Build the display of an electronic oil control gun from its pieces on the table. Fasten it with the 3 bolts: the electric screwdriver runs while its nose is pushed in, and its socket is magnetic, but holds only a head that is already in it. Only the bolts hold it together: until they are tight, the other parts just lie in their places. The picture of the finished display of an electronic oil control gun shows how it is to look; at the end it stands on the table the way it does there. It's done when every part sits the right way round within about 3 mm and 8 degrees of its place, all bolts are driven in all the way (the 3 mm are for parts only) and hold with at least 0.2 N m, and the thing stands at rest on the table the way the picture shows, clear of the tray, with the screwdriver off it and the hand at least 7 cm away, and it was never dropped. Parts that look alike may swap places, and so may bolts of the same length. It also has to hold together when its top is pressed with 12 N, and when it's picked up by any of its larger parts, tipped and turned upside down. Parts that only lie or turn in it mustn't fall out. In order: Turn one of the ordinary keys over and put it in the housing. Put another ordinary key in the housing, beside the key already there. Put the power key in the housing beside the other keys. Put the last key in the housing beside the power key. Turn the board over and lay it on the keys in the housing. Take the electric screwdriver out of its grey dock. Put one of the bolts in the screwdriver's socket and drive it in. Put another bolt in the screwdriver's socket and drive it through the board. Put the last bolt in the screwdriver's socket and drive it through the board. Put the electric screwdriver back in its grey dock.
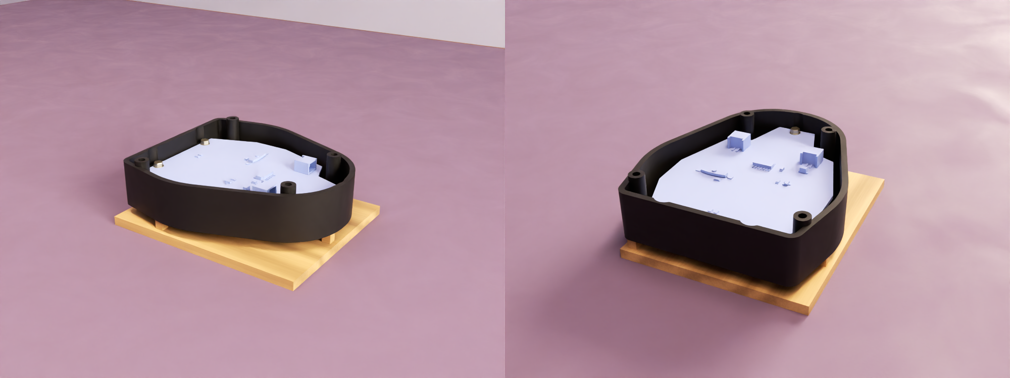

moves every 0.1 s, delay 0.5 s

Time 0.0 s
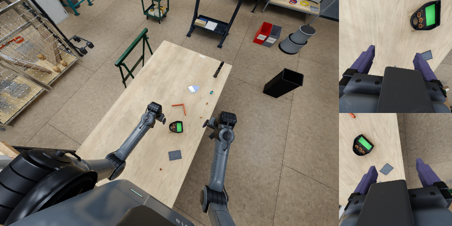C569 R569685291500600500588500453094e546647205 L478708315501600500588499453094e431651238 E528569

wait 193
E496500
E476500
E446500
E419500
E407500
E416500
E444500
hold
hold
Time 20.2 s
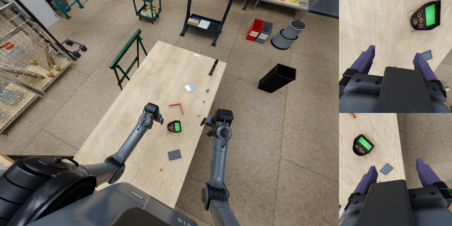C569 R564686296500600500591500458094e547647209 L473709315501600500591499458094e430652235 E525569

hold
hold
hold
hold
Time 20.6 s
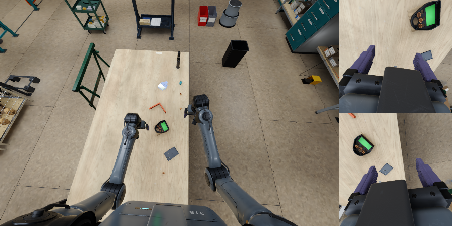C569 R540685315500600500600499493094e555647227 L448709300501600500600499494094e437651210 E504569

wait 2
B501503496
B503507489
B505512481
B508517474
B510522467
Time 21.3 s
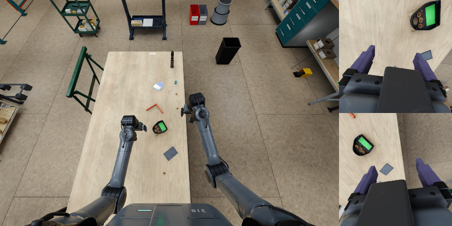C569 R535685317500600500600500500094e556647231 L444709296501600500600499500094e439651206 E500569

B512527460
B514531453
B516535447
B517538442
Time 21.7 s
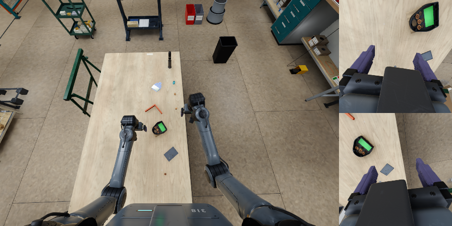C569 R530684318500600500600500499094e550645232 L438707298501600500600499499094e433650207 E500569

B519541437
B521545432
B523547428
B524549424
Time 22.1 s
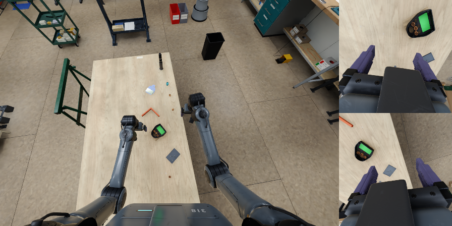C569 R532688317500600500600500497094e552649230 L440711298501600500600499497094e434654205 E500569

B525550422
B525552420
B526553419
B526553418
